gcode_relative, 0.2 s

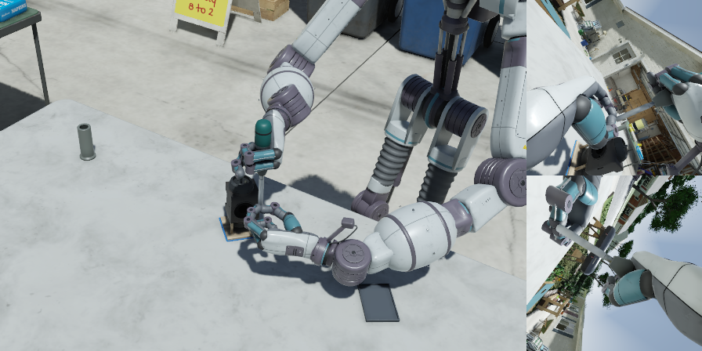R 796 48 326, 98 -18 -1, 18 98 4, 0, tips 48 76 129, 29 48 84, 8 47 83. L 719 64 174, -17 -98 14, -98 18 6, 0, tips 22 -52 132, 28 -66 136, 9 -55 82. Base. Camera 1482 913 1112, -54 -59 -60, -76 64 5

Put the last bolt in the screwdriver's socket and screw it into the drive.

T2 G91 G1 X0.7 Y0.1 Z-2.7
T2 M100 (middle) 0.0 -0.5 -0.9
